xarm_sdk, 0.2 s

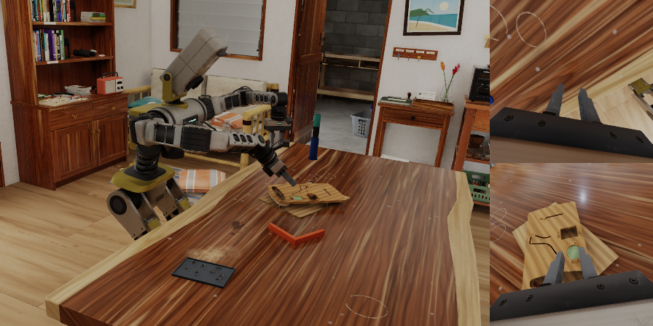R 530 15 100, 59 42 -69, 59 -81 1, 28. L 353 350 126, 1 0 -100, -77 -64 0, 28. Base. Camera 933 -1491 669, -35 88 -31, 92 38 6
right.set_servo_cartesian([530.5, 14.6, 99.6, 179.1, -46.2, 36.5])
right.set_gripper_position(216)
left.set_servo_cartesian([353.3, 350.2, 125.6, -179.8, -0.6, -50.1])
left.set_gripper_position(219)
base.move(0.0, 0.0, 0.0)

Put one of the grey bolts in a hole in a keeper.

right.set_servo_cartesian([530.8, 13.1, 99.3, 179.1, -46.2, 36.5])
left.set_servo_cartesian([354.6, 349.2, 125.2, -179.8, -0.6, -50.1])
base.move(16.0, 0.0, -0.3)
